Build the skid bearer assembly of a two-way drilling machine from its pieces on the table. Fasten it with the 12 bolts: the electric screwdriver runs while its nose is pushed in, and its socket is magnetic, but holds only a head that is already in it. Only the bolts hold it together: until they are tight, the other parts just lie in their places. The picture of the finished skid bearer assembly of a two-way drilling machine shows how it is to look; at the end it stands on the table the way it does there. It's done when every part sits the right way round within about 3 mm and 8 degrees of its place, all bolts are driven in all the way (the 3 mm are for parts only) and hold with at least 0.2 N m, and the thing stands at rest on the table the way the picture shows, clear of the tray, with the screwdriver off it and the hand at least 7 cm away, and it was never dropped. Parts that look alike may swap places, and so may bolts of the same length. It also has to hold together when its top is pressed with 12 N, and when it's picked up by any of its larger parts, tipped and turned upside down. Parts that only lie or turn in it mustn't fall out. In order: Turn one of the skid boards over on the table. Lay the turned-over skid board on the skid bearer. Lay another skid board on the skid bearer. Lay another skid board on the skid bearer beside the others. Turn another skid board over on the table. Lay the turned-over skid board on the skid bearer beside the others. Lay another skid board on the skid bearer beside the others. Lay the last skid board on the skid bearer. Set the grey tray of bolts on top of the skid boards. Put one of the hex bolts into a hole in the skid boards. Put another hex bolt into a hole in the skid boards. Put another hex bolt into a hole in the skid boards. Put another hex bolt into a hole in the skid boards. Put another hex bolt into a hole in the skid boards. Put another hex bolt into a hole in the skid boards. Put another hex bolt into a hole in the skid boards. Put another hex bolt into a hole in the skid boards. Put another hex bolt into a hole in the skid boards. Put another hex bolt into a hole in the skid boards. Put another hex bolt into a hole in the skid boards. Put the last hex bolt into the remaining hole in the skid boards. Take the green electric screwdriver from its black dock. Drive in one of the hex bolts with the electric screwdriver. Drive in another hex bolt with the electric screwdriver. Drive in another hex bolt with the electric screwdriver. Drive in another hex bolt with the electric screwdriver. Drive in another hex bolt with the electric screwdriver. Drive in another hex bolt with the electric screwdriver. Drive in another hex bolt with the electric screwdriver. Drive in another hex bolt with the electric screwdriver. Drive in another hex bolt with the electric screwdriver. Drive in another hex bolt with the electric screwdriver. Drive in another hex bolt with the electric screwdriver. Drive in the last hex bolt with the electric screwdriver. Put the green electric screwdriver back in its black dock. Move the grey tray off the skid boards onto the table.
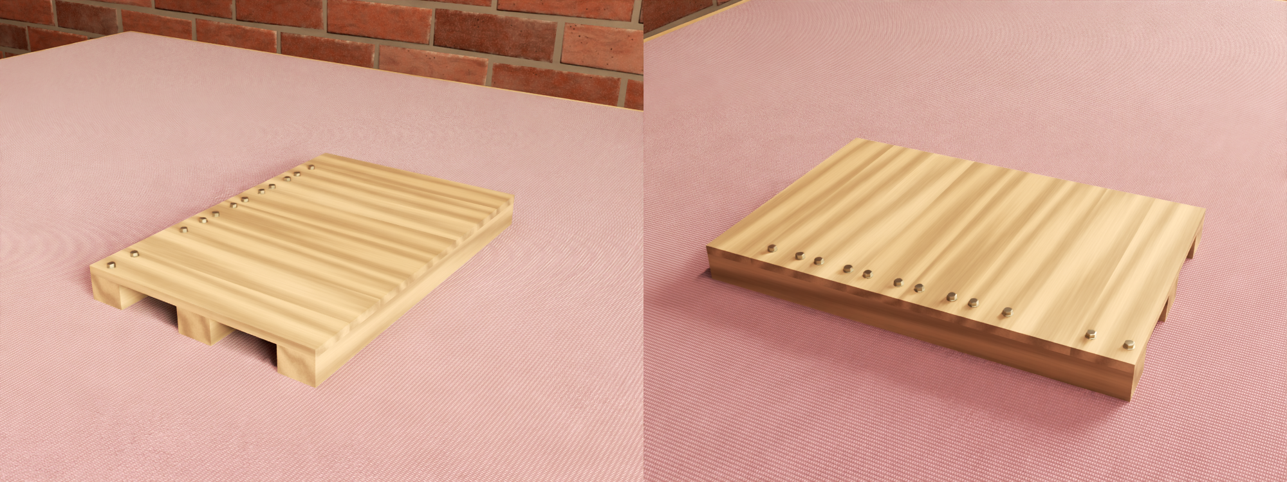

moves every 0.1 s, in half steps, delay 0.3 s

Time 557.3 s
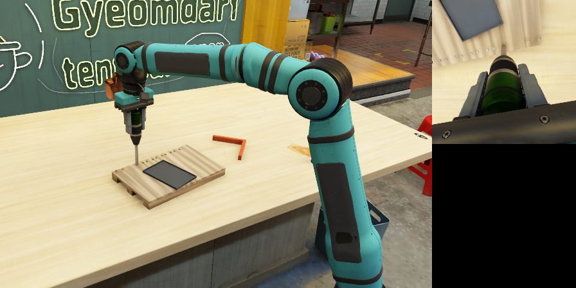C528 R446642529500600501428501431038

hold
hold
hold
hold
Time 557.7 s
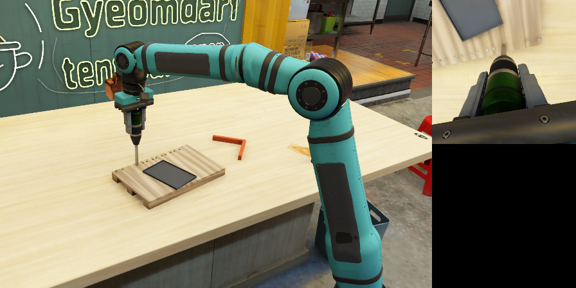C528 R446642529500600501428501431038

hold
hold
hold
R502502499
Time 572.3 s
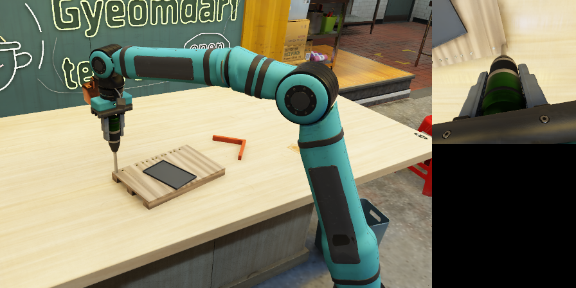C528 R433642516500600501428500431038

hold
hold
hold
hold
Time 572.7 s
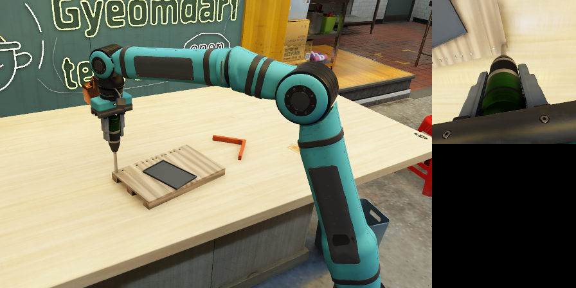C528 R433642516500600501428500431038

hold
hold
hold
hold
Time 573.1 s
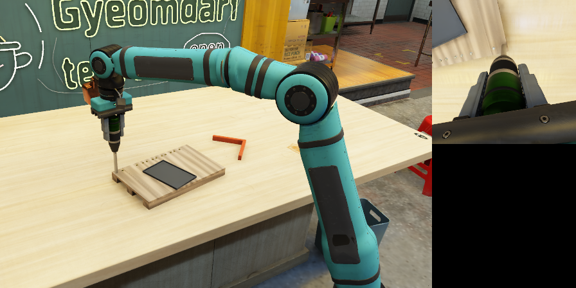C528 R433642516500600501428500431038

hold
hold
hold
hold
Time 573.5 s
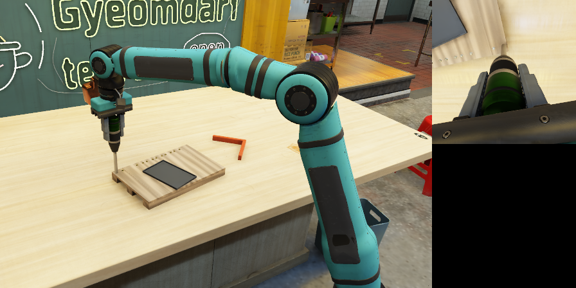C528 R433642516500600501428500431038

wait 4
R502500499
R502494499
R502486499
R502478501
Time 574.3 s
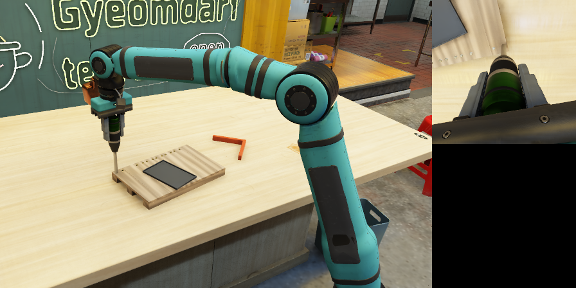C528 R433642516500600501428500431038

R501472502
R501464504
R498468506
R496476505
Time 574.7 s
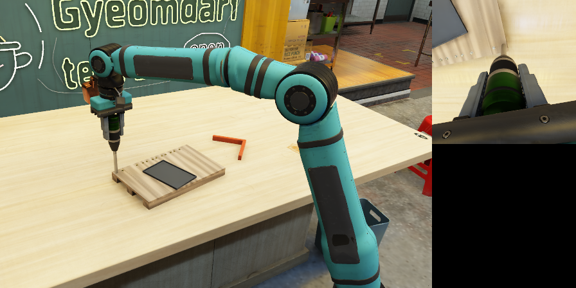C528 R432640516500600500428500431038

hold
hold
hold
hold
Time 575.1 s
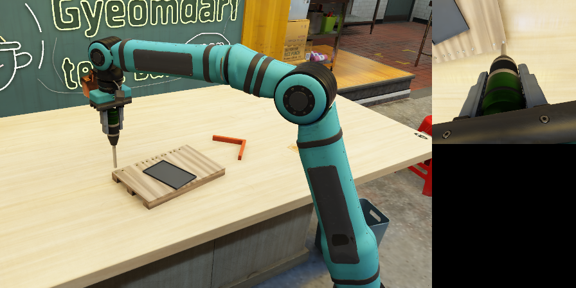C528 R432637517500600500428500431038

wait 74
R504492501
R504490501
R504482501
R506472500
R516460503
R529450507
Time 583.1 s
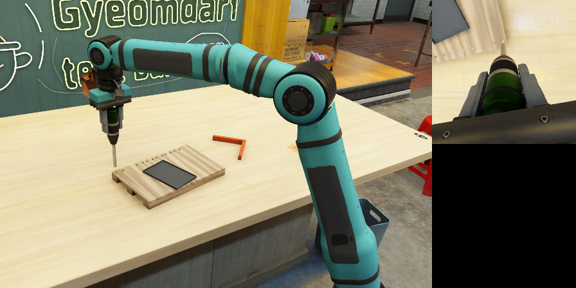C528 R432636517500600501428500431038

R552446513
R580448519
R605452525
R623456530
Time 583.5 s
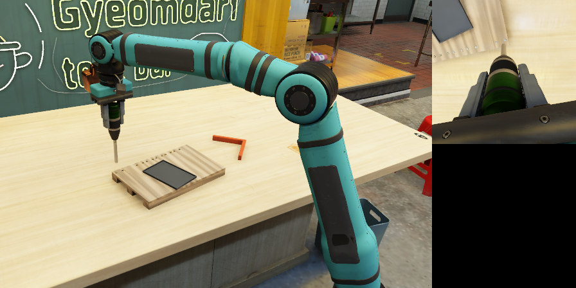C528 R434631518500600501428500431038

R632458535
R637460538
R639462539
R639464537
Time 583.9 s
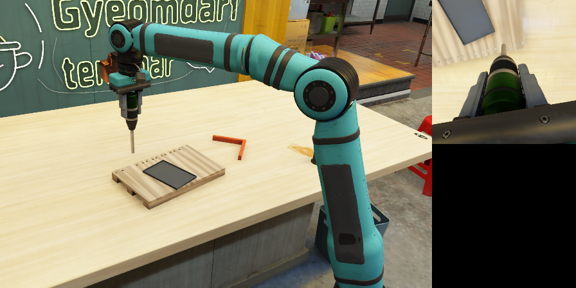C528 R450623522499600500428500431038

R640466535
R643468532
R642468534
R642468536
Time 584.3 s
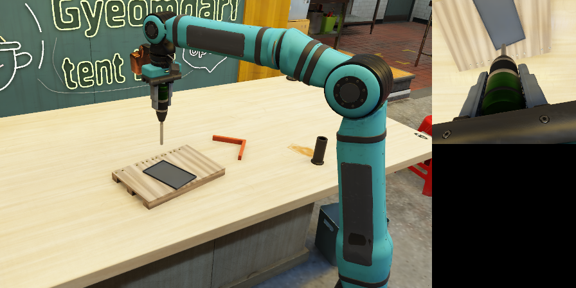C528 R473618528499600500428500431038

R641472539
R639478537
R638480534
R636482534
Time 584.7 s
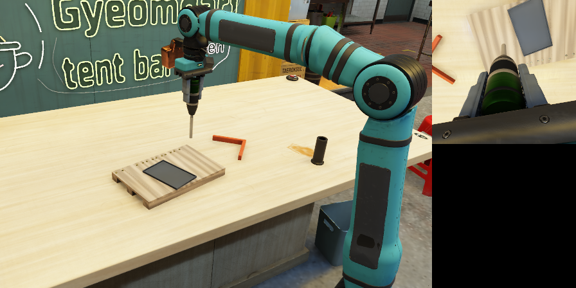C528 R495614534499600500428500431038

R634480533
R636484534
R637484532
R638486534
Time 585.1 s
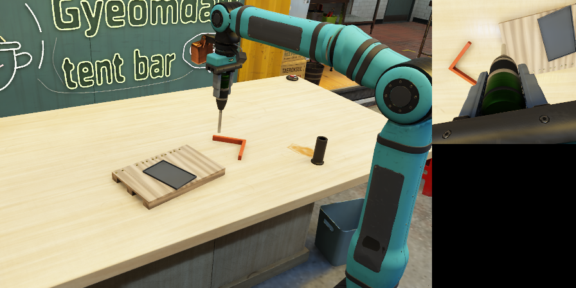C528 R518611540499600500428500431038

R640486535
R641488537
R644490536
R645492539
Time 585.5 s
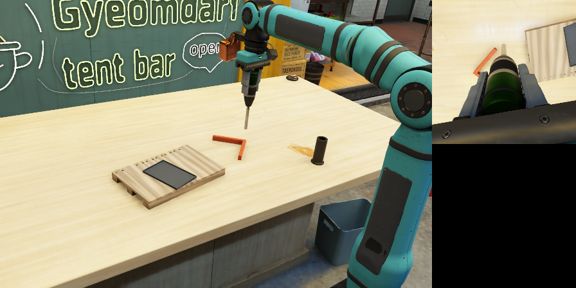C528 R540609546499600500428500431038

R645494539
R645496539
R642498536
R637500536
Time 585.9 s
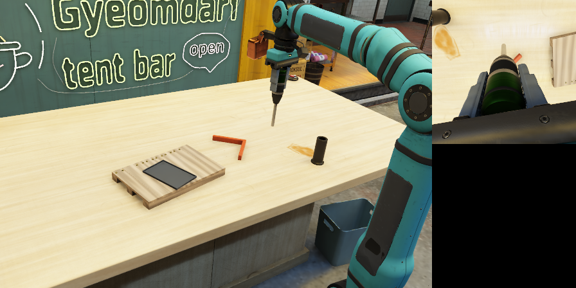C528 R563608553499600500428500431038

R632508535
R627520535
R610534528
R587546522
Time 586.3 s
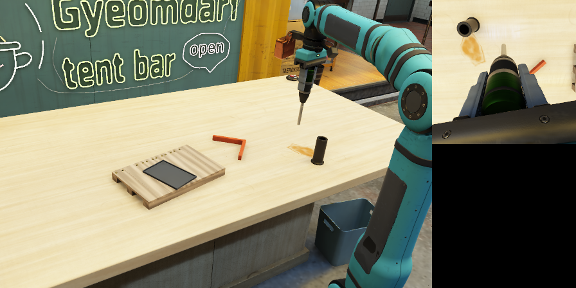C528 R589609560499600501428500431038

R556544514
R529536508
R512530503
R502534499
